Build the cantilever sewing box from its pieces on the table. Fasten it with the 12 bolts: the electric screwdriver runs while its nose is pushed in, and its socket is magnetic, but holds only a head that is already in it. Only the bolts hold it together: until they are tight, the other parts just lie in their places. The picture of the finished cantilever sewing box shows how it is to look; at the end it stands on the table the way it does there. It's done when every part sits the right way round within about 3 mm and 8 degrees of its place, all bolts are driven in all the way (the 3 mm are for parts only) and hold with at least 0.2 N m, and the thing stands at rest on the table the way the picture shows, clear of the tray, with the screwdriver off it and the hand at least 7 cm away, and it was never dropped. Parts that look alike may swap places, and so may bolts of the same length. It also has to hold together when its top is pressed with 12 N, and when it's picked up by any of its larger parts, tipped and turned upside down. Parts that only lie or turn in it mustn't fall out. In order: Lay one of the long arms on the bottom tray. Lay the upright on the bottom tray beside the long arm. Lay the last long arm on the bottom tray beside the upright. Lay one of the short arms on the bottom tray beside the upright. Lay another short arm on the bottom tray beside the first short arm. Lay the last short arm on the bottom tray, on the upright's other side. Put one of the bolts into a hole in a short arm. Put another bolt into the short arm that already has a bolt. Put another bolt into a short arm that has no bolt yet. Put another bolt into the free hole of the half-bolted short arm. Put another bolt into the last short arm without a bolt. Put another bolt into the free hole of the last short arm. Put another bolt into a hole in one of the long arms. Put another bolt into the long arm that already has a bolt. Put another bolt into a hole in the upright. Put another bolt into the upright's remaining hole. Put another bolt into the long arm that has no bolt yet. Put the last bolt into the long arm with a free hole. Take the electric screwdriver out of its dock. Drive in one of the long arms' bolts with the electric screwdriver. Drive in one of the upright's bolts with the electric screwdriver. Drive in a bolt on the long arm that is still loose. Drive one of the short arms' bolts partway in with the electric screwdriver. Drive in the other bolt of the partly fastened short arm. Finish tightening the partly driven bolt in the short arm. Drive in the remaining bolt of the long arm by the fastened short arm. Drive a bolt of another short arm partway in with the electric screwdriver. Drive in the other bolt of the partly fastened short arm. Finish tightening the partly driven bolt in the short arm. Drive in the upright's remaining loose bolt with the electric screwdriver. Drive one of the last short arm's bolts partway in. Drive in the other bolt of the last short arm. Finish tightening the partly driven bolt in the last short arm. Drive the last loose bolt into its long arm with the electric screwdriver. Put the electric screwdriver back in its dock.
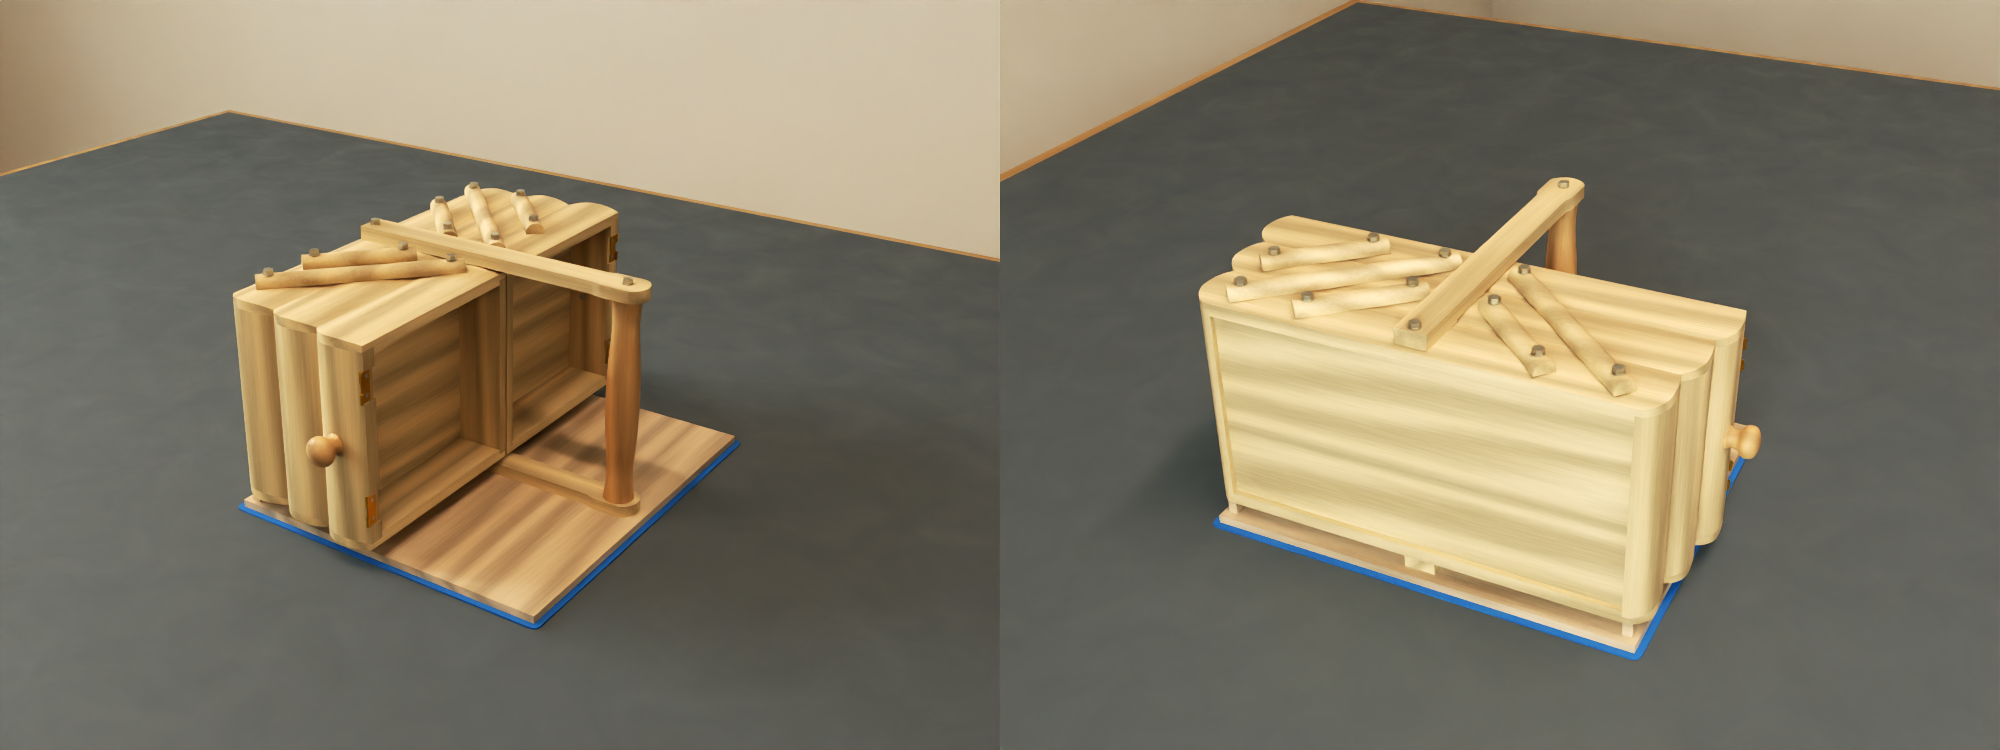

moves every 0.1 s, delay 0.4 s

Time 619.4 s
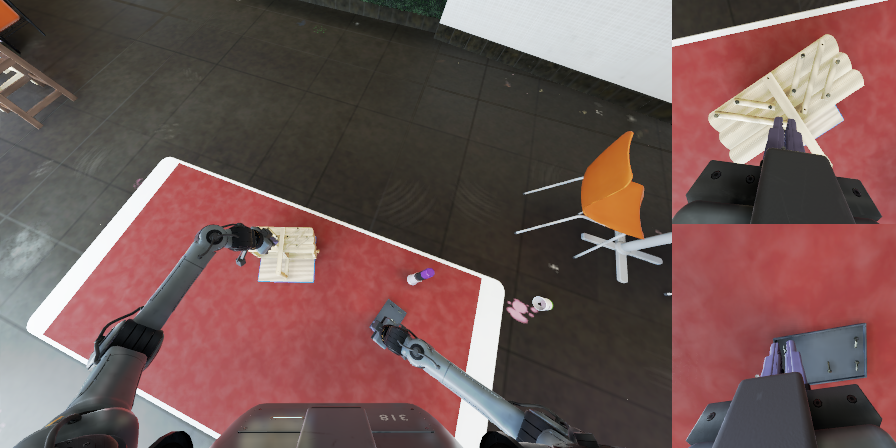C569 R540754236483598514559498581010e603638192 L436716314521595525573502431006e391632230 E500569

R499505501500498500500 L501504500
R500505501 L500503501
R500505500 L500503500
R500505499 L500503499
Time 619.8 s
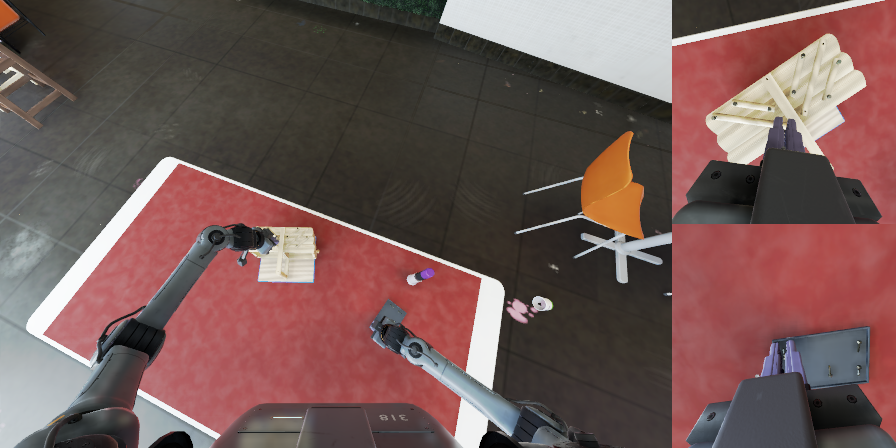C569 R540756236483598514557498582010e602639193 L436717315521594525573502431006e392632231 E500569

hold
hold
hold
hold
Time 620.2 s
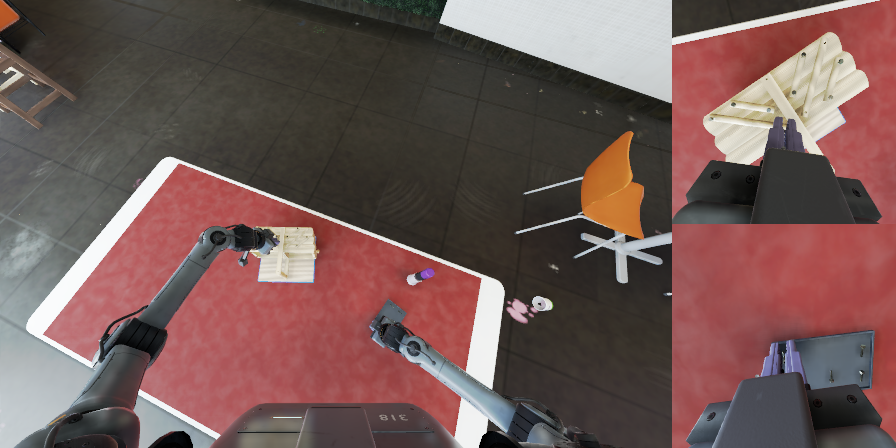C569 R540758237483598514556498583010e601640194 L437719315521594525573502431006e393633231 E500569

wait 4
R501501500
R501502500
R500502500
hold
hold
hold
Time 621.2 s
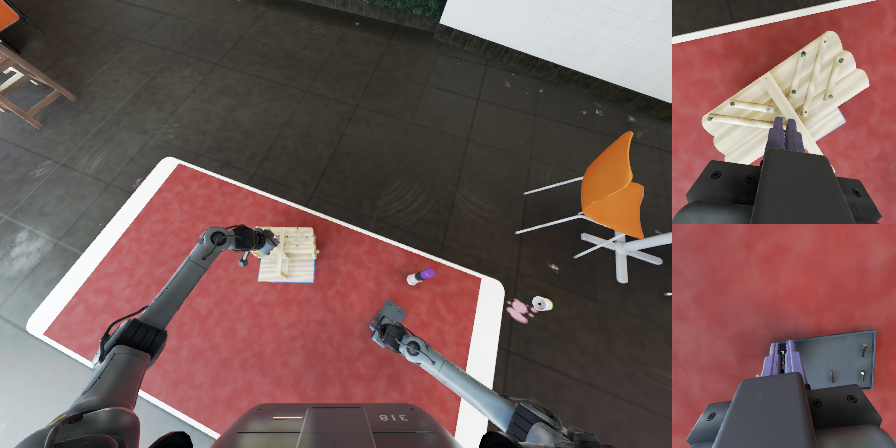C569 R540759237483598514556498583010e600640194 L437719315521594525573502431006e393633231 E500569

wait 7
L500502500
L499504501
hold
L500501500
hold
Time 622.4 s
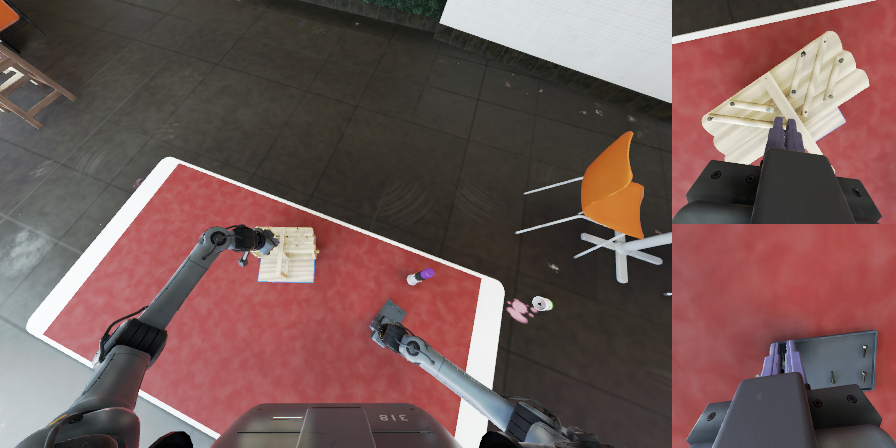C569 R540759237483598514556498583010e600640194 L437719315521594525573502431006e393633231 E500569

hold
hold
hold
hold
hold
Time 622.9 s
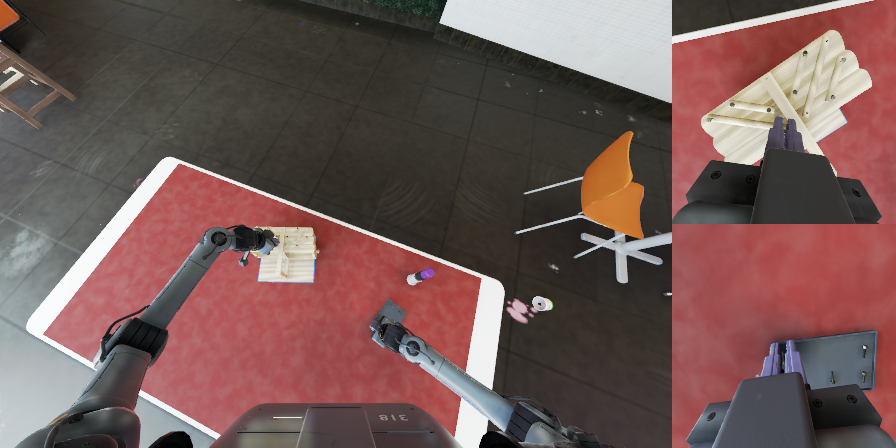C569 R540759237483598514556498583010e600640194 L436720315521594525573502431006e393633231 E500569

hold
hold
hold
L500501499
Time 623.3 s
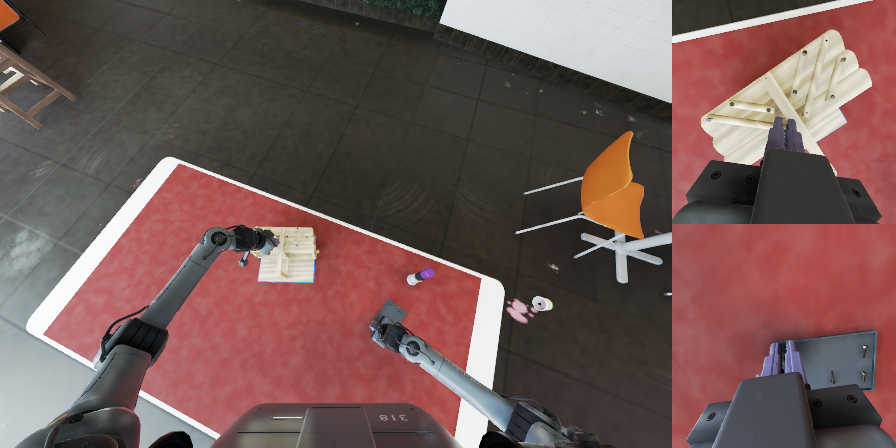C569 R540759237483598514556498583010e600640194 L436720315521594525573502431006e393633231 E500569

hold
hold
hold
hold
hold
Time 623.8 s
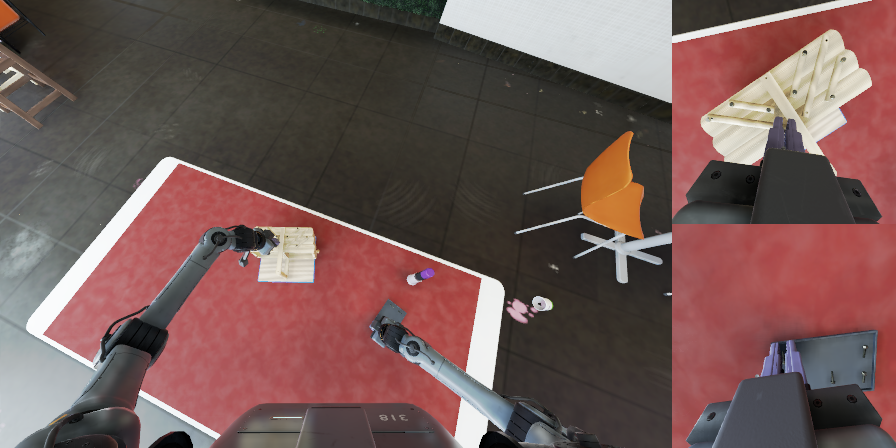C569 R540759237483598514556498583010e600640194 L436720315521594525573502431006e393633231 E500569

hold
hold
hold
hold
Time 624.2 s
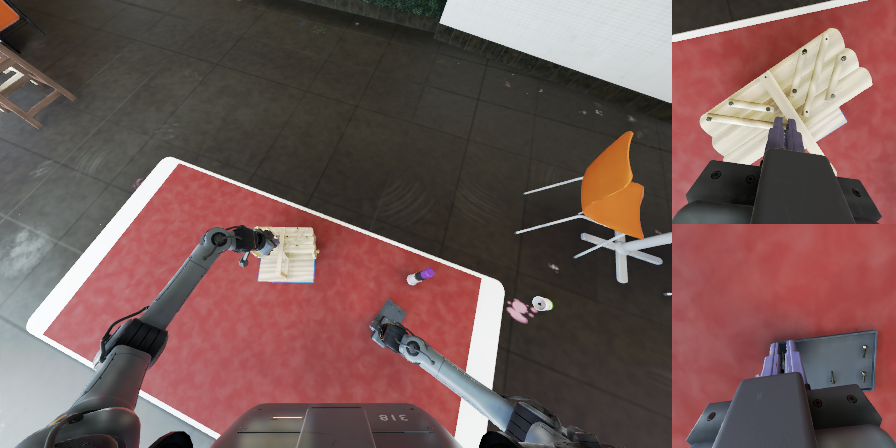C569 R540759237483598514556498583010e600640194 L436720315521594525573502431006e393633230 E500569

hold
R500501500 L500501500
R500503500
R500503501 L500502500
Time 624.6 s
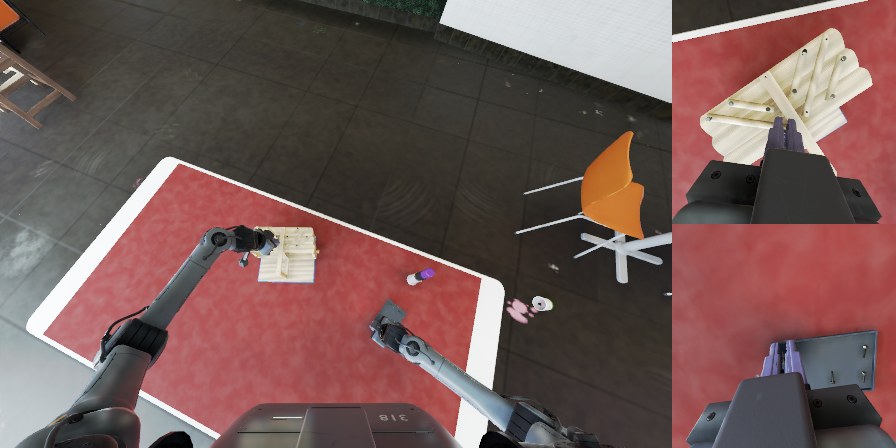C569 R540759237483598514556498583010e600640194 L436720315521594525573502431006e393633231 E500569

R500502501
R500502500
R500503500 L500501501
R500503500
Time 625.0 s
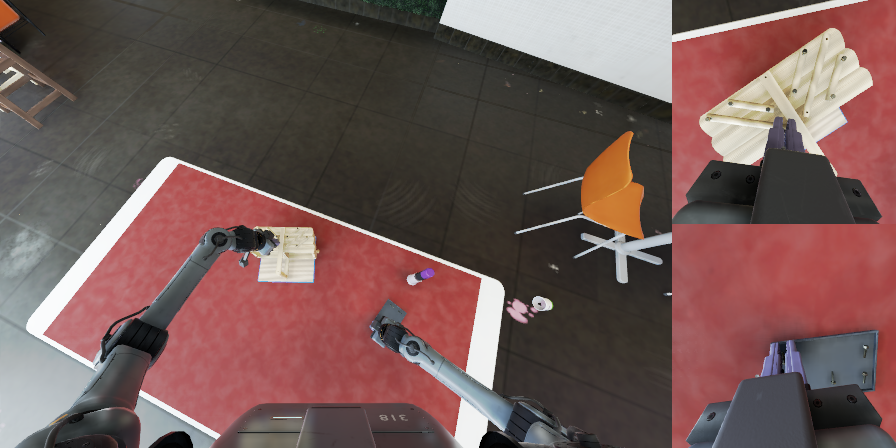C569 R540760237483598514556498583010e600640194 L436721315521594525573502431006e393633231 E500569

L500501500
R500502500
L500501500
L500501500
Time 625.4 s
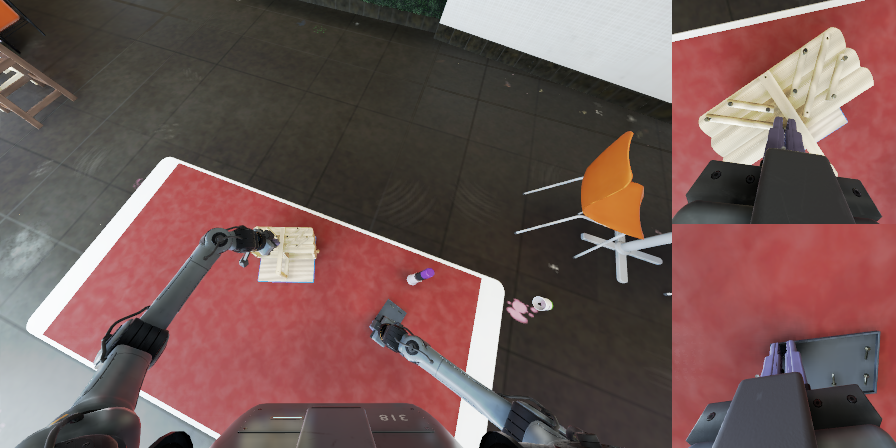C569 R540761237483598514556498583010e599641195 L436721315521594525573502431006e393633231 E500569

L500501500
L500501500
L500501500
hold
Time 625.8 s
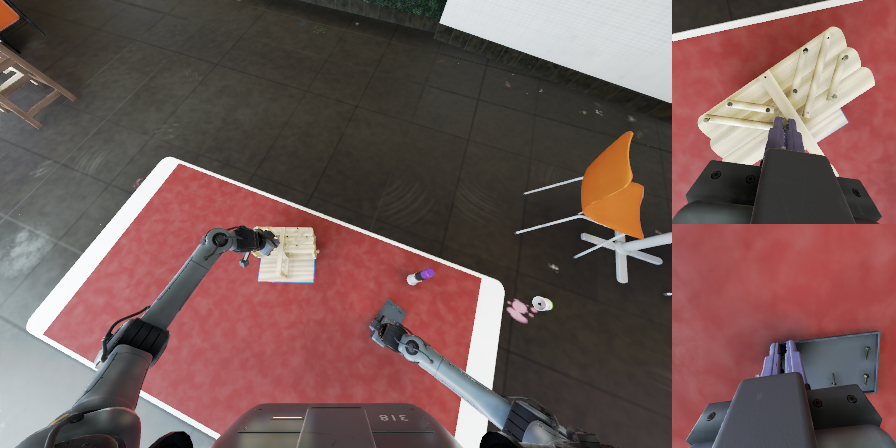C569 R540761237483598513556498583010e599641195 L436722315521594525573502431006e393633231 E500569

hold
hold
hold
Re495501493 Le503503498
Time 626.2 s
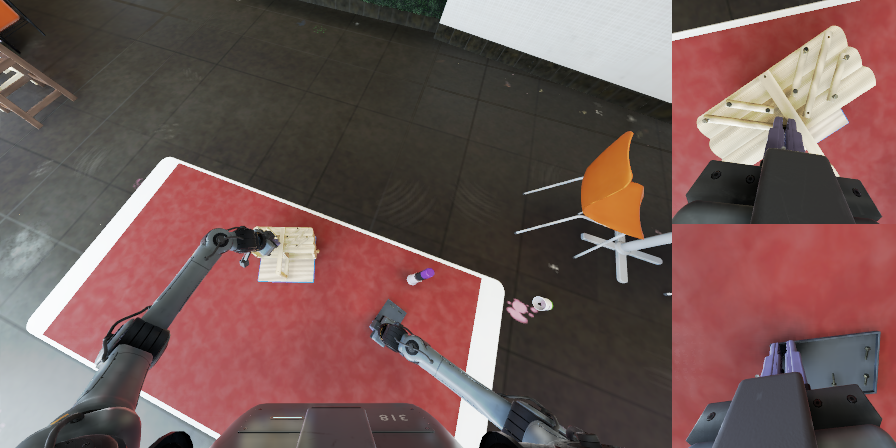C569 R540761237483598513556498583010e599641195 L436722315521594525573502431006e394633231 E500569

hold
hold
hold
hold
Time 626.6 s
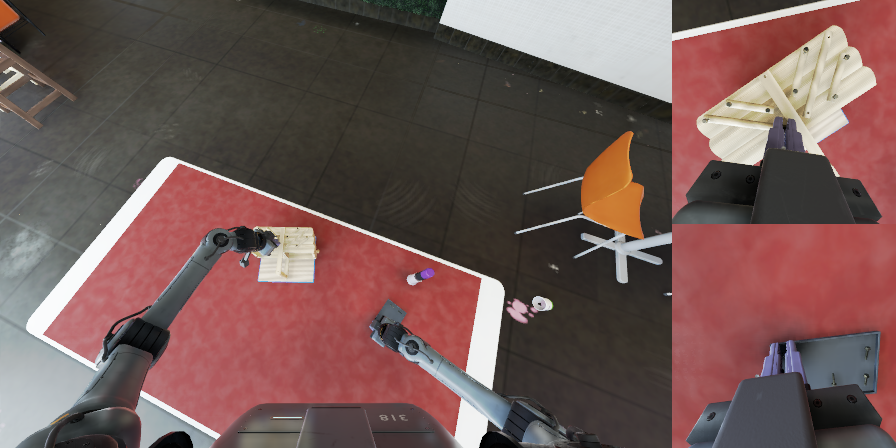C569 R540761237483598513556498583010e599641195 L436722315521594525573502431006e394633231 E500569

hold
hold
L500501501
L500502501
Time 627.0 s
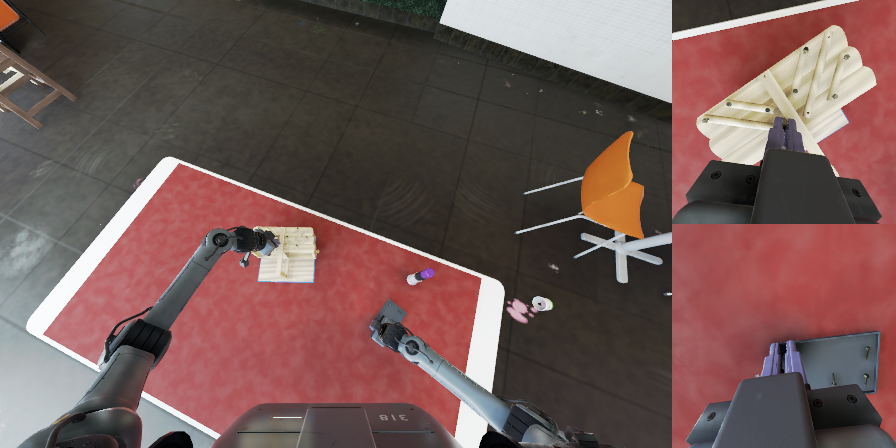C569 R540761237483598513556498583010e598641193 L436722315521595525573502431006e394634230 E500569

L500502500
hold
hold
hold
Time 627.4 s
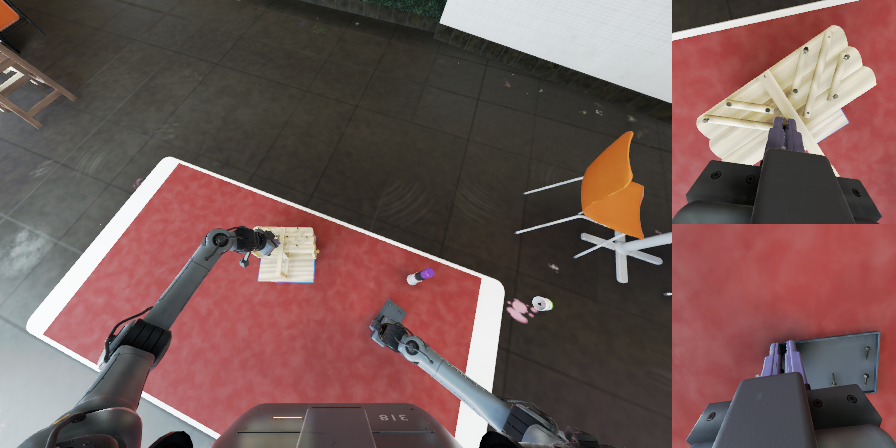C569 R540761237483598513556498583010e598641193 L436722315521595525573502431006e394634230 E500569

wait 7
R500502500500500500497 L500502500500500500514
L500502500500500500507
R500502500500500500497
hold
hold
R500502499500500501497
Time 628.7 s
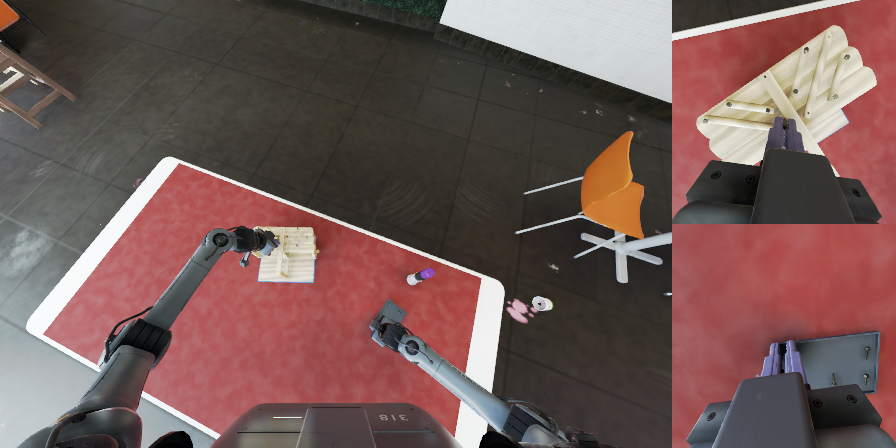C569 R540761237483598513556498583010e598641193 L436722315521595525573502431006e394634230 E500569

hold
hold
L499500500
hold
